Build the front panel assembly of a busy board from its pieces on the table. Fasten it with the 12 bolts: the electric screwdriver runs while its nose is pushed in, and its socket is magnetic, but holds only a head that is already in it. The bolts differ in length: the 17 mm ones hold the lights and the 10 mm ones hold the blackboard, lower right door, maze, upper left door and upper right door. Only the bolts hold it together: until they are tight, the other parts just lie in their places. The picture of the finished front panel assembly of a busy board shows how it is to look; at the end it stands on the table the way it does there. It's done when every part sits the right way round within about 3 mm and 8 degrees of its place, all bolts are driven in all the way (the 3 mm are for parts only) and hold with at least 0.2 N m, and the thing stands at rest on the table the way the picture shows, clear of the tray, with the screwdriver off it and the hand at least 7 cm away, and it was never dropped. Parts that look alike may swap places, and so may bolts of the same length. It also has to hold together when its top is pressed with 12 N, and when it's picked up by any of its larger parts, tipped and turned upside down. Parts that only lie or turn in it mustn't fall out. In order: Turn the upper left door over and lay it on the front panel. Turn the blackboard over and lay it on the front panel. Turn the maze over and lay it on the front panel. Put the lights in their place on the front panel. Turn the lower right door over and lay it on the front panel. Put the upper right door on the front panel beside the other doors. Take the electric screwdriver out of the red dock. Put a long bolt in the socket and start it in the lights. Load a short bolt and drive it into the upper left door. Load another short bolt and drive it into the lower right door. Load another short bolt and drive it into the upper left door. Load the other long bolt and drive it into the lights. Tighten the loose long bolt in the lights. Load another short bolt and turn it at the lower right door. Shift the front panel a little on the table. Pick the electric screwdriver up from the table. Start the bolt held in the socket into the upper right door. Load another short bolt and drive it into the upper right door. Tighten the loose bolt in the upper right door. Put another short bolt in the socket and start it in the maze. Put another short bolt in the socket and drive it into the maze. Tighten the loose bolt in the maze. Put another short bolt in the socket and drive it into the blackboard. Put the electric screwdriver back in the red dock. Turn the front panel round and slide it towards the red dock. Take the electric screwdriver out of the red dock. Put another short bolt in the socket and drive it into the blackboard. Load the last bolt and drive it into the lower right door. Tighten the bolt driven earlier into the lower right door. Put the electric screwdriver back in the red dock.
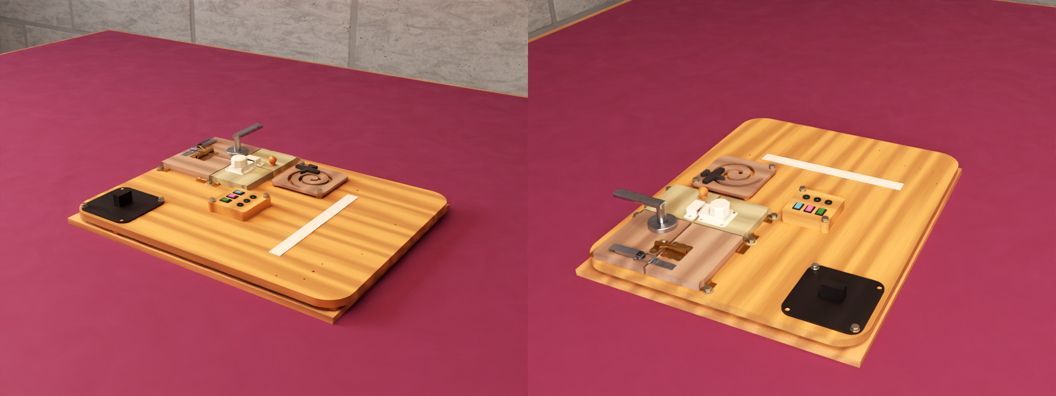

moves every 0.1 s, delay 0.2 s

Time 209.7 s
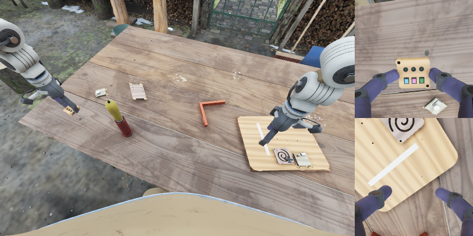C557 R579622310500600501435501424061t500461646i500539647e617524284 L389620342500600500411500546039t500528646i500473646e384534291 E500557

L501448498e511462499
L501448498
L502449499e517469500
L504452499
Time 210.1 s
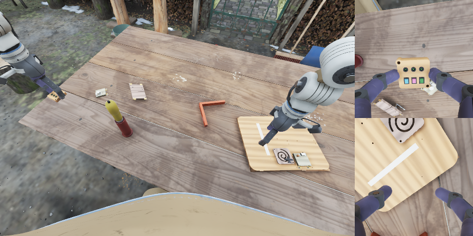C557 R579623310500600501435501424061t500461646i500539647e617524284 L389600342501600500411500546039t500528646i500473646e384517289 E500557

L513460499500502500500e522473501
L523472500500504500500
L534483501500506501500
L543493502500507501500e521492508
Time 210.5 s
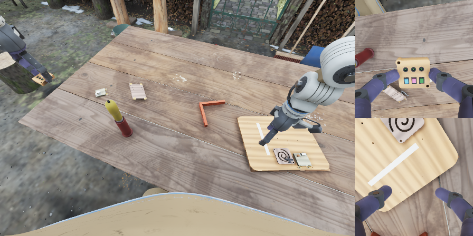C557 R579622310500600501435501424061t500461646i500539647e617524284 L393579342501600501412500548039t500528646i500473646e390504287 E500557

L549498502500508500500e525491509
L550499502500508499500
L551499502500508499500
L550499502500507500500
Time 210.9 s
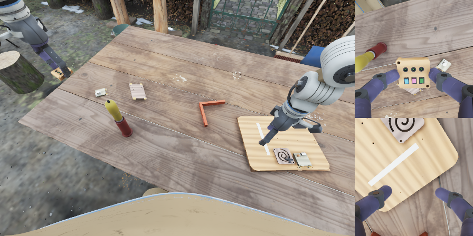C557 R579622310500600501435501424061t500461646i500539647e617524284 L411576344499600500418499557039t500528646i500473646e399499289 E500557

L546499502500507500500
L543499502500507499500
L532499501500505499500
L520499499501503500500i500520494
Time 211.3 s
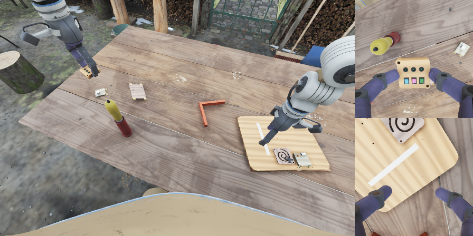C557 R579622310500600501435501424061t500461646i500539647e617524284 L433576345499600500425499566039t500528646i500473646e410498293 E500557

L510499499501502499500
hold
hold
hold
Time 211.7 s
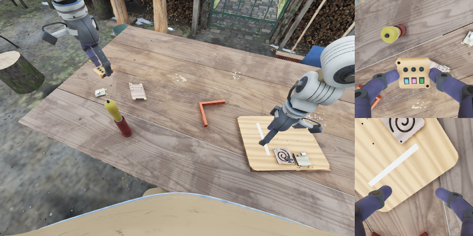C557 R579622310500600501435501424061t500461646i500539647e617524284 L441576346500600501428499569039t500528646i500473646e417498295 E500557

hold
hold
B499498496
B497489484
B494478466
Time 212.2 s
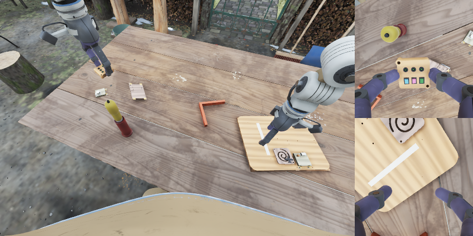C557 R579622310500600501435501424061t500461646i500539647e617524284 L441576346500600501428500569039t500528646i500473646e417499295 E500557

L504497497500500501500 B490469451
B488464443
B488462441
B490466447
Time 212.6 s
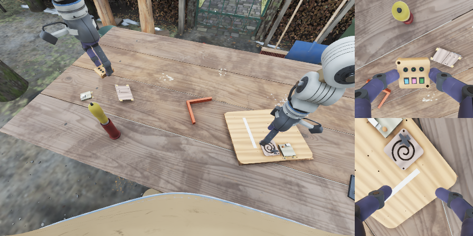C557 R580622309501600500435501424061t500461646i500539647e619524283 L441576345500600501428500569039t500528646i500473646e418498294 E500557

B492473458
B496486478
L495501499 B498491487
B499486479
